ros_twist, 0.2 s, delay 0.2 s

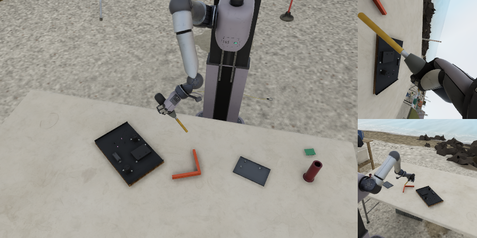R 527 -250 230, -14 -69 -71, 98 -21 0, 0, tips 13 37 101, 18 42 104, 4 38 101, -9 36 96. Base. Camera 1314 13 1125, -64 -15 -76, -21 98 -1

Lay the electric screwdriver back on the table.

twist: {linear: {x: -0.062, y: 0.135, z: -0.122}, angular: {x: 0.78, y: -0.24, z: -0.30}}
gripper: {position: 0.000}
thumb: {thumb_x: 0.000, thumb_y: 0.000, thumb_z: 0.000}
index: {index_x: 0.000, index_y: 0.000, index_z: 0.000}
middle: {middle_x: 0.000, middle_y: 0.000, middle_z: 0.000}
ring: {ring_x: 0.000, ring_y: 0.000, ring_z: 0.000}
cmd_vel: {linear: {x: 0.000, y: 0.000}, angular: {z: 0.00}}
